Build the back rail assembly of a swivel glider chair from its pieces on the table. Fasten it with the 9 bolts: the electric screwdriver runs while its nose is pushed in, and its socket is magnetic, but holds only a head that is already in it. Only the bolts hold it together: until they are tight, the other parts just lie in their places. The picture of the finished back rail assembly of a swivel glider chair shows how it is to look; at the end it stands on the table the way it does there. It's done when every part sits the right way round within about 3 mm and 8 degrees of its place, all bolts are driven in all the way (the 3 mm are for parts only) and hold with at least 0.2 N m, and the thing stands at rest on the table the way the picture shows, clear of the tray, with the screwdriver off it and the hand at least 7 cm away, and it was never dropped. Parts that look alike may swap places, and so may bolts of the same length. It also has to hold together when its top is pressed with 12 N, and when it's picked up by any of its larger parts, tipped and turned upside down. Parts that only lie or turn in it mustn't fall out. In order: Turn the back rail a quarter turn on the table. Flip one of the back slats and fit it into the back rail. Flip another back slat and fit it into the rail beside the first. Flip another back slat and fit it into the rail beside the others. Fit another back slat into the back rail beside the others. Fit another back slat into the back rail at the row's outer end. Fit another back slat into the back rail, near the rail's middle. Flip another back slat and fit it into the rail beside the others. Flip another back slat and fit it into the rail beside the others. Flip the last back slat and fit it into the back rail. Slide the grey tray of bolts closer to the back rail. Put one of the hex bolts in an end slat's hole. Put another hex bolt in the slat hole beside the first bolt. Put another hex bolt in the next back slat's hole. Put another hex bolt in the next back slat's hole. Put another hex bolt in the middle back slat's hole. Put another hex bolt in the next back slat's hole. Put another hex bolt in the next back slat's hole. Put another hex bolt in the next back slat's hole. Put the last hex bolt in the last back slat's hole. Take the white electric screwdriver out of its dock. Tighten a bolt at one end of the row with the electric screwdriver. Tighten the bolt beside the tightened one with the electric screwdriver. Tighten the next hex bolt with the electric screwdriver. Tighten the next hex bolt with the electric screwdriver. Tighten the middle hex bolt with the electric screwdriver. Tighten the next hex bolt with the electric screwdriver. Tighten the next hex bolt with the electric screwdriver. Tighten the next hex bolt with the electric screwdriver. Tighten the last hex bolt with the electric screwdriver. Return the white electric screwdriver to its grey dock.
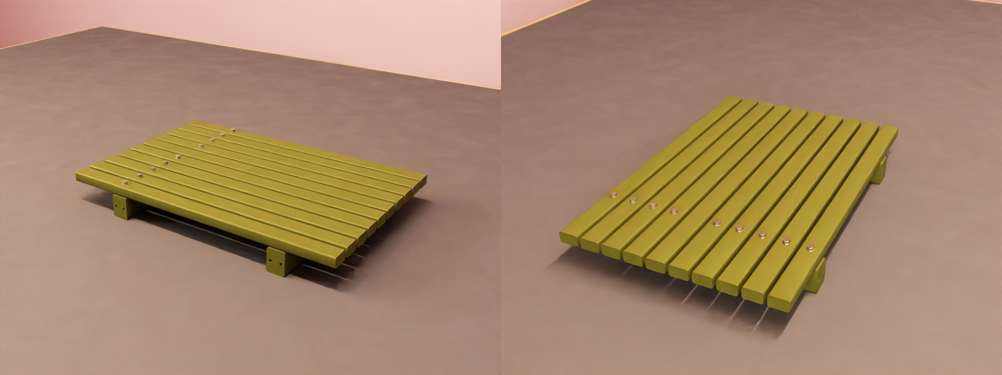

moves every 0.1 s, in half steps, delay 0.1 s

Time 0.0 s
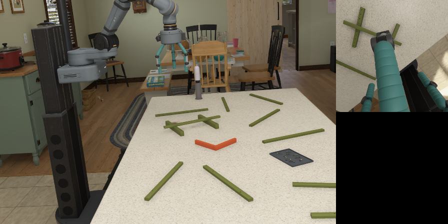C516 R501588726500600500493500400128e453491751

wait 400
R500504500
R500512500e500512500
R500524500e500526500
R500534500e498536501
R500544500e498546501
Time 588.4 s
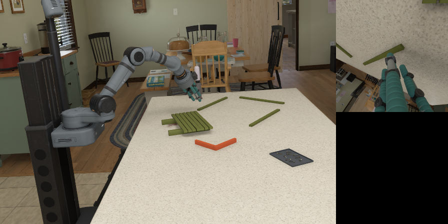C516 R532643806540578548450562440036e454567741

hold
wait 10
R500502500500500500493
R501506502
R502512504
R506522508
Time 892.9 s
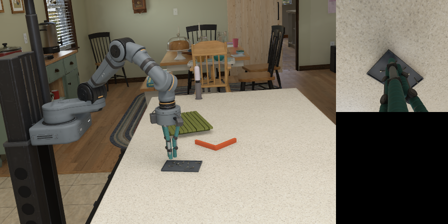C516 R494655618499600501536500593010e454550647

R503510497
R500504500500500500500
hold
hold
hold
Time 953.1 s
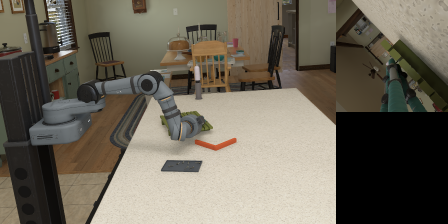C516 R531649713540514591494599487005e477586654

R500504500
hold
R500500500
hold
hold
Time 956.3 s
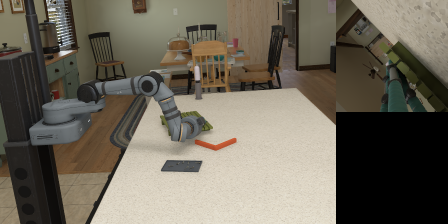C516 R531650713540514591494599487005e477587654

hold
hold
hold
hold
hold
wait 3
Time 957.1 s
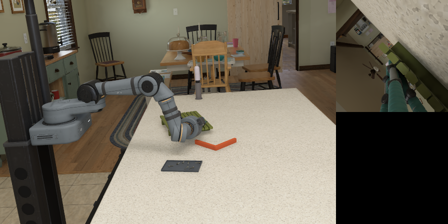C516 R532650713540514591494599487005e477587654

hold
R500498500500500500514
R501496502500500500503
R501496502500500500506
hold
R500498500500500500505
hold
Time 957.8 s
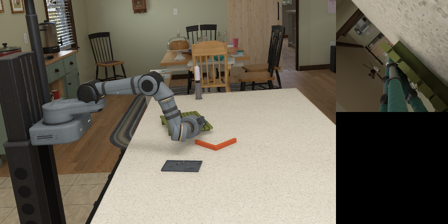C516 R532649714540514591494599487014e477586655

R500498500
hold
hold
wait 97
R500498500
R500488500
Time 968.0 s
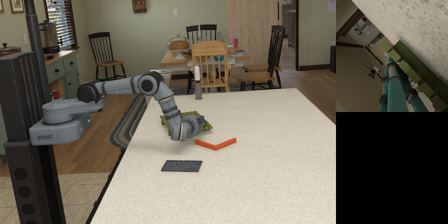C516 R532649714540514591494599487014e477586655

R500476500500500500504
R500454500
R500434500
R499414503
R497402503
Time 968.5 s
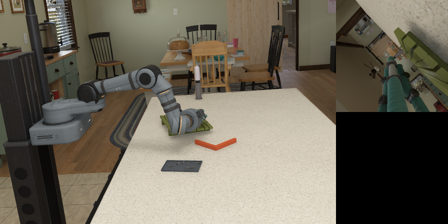C516 R532637713540514590494599487018e474573656

R498400501501500502500
R497404497501500506503
R495418489502500514500
R493432479503502523497
R490450467502506536500
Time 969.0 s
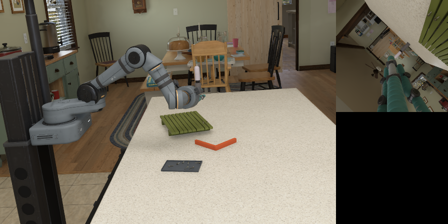C516 R531612712540518590486598487021e464553658

R485468459502508547500
R483476455502512551500
R485480454500514552500
R485480454500516552500
R485480454501518554500
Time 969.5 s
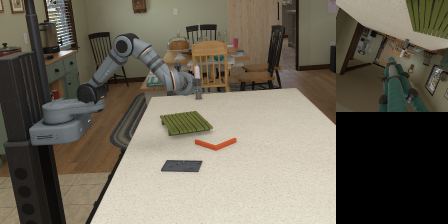C516 R527604700538535586443582492015e454542655

R484480452500520552500
R484480452500522550500
R484480452500526550500
R483482455500528550500
R484482452499528548500
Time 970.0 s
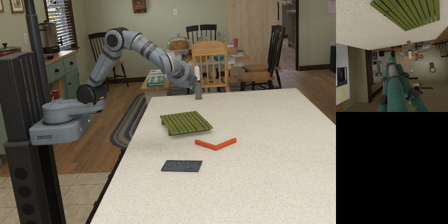C516 R522598687535553577411546508015e447537654

R483480451498530546500
R483480451498532546500
R482482453497532545500
R482486453497534545500
R481492451496536543500
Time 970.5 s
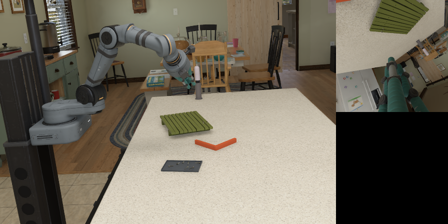C516 R517593674529569566407506536015e444535652

R481508451496538541500
R484526452495538539500
R485544454494540537500
R483558455493542535500
R482562453491544536500
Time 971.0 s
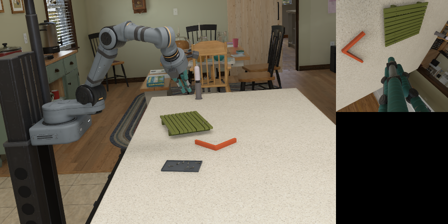C516 R513599660523582552430477567015e444536651

R482560453491544534500
R481560451489544531500
R480560452488546529500
R480560454488546529500
R482560453488548527500
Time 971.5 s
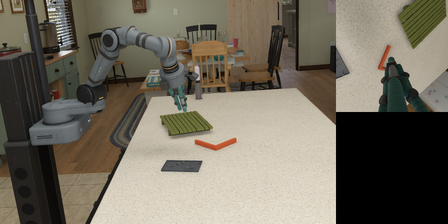C516 R508616647516592537473468591015e447538651

R481562451487548525500
R481560451483548522500
R481560450483550520500
R481560451484550520500
R481562451484550518500
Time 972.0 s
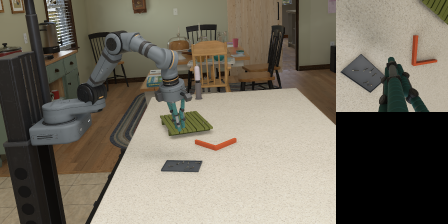C516 R502633634508598519524480595015e450543651

R483562451482550514500
R484558457483546512500
R486548462484540509500
R490534472487530505500
R493520483491518504500
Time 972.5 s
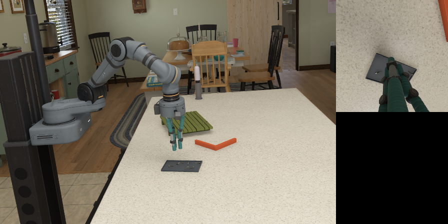C516 R498648622501600503562497578015e454549650

R494510492494510502500
hold
R500500500
hold
hold
hold
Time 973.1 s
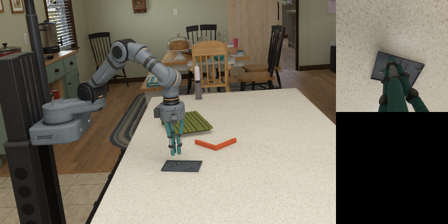C516 R497650620500600500567500574015e454550650

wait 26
R502502499500498500503
R502504495500494500503
R503508486500488500503
R504516474500480500496
R506520467500476500500
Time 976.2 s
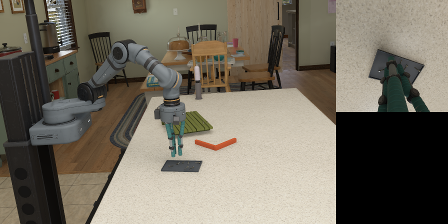C516 R498652617500600500560500580018e455551648

R505522470500478500500
R503520477500482500500
R502514488
R501508497499496498500
hold
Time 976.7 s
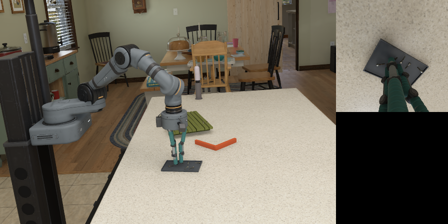C516 R499657612499600500549500587014e457555643

hold
hold
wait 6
R497502499
hold
R497504499
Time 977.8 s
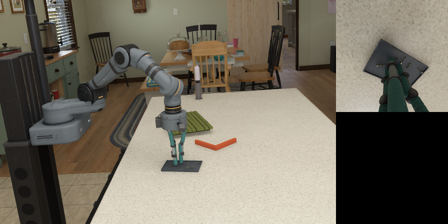C516 R498657612500600500549500587014e457555643

R498508501
R498510501
R500508500
R500506500
R500506500
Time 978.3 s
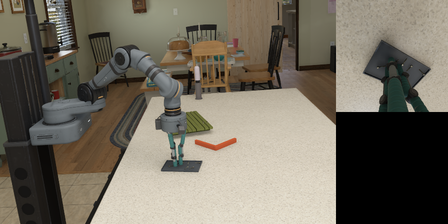C516 R498659613500600500549500587014e457555643

R500508500
R500500500
hold
hold
hold
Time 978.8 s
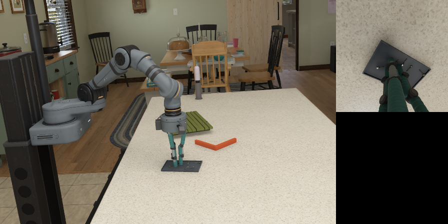C516 R498659613500600500549500587014e457555643

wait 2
R500500500500500500496
R500502500
R500504500
R500504500
R500504500500500500491
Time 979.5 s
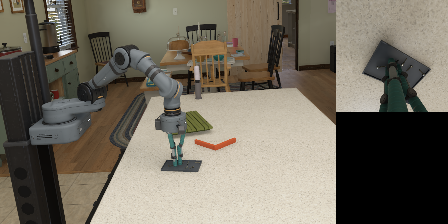C516 R498659613500600500549500587009e457556643

hold
R500504500
hold
hold
hold
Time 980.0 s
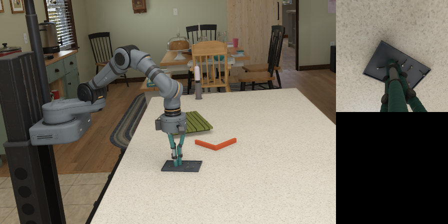C516 R498659613500600500549500587005e457556643

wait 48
R500500500
R500490500
R501474502
R502456506502496499500
R503446512504490498500
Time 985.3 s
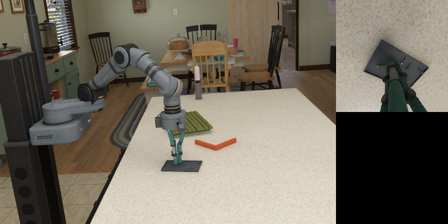C516 R498654613500600500548500588005e456553644

R502446519509480496500
R504452529513470495500
R508466540516462491500
R510478550517456488500
R510480554518452486500
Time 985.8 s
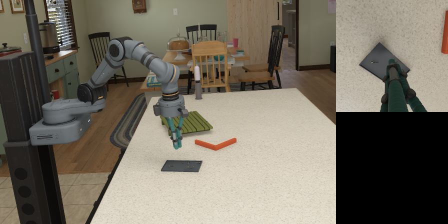C516 R500643622505599512519487597005e452546645

R510478554516452482500
R510480554516452480500
R512480554516452480500
R511480552517452478500
R509480551516454476500
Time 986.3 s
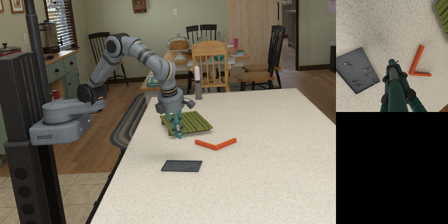C516 R503637637513594531471474592005e449543646

R507480551512456473500
R507482553512456471500
R509482553512456471500
R509482553511456469500
R509482553510458467500
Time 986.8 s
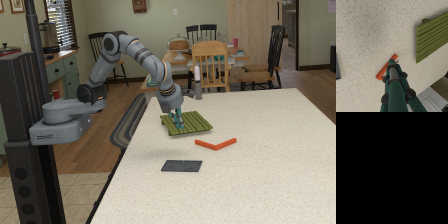C516 R505632652521585548430479568005e447541647

R509482553509460466500
R513484551509460464500
R517490551508460462500
R522498552508462462500
R525504553507464460500
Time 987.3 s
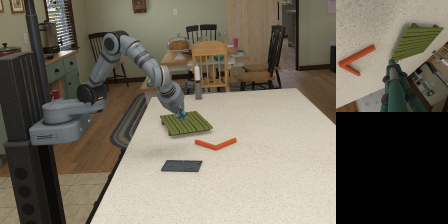C516 R509628666527573563407504536005e449542647

R525508553506466458500
R526510550505468456500
R526510550505470455500
R525510548505472455500
R525512548504474453500
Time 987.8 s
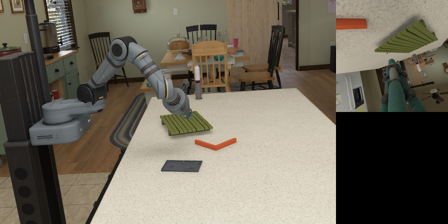C516 R516631680533557576409542508005e456549647

R525512548501474452500
R525510548501476452500
R525508548503480451500
R525510548502482449500
R525510548502482449500
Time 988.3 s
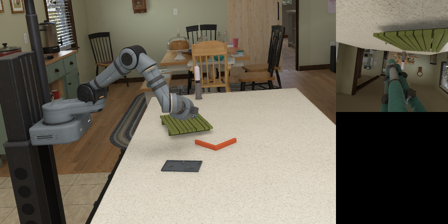C516 R523634694537538584438578492005e464559648

R523508549500484448500
R523510549500486448500
R520514546500488450500
R518518542500490454500
R516524532500494463500
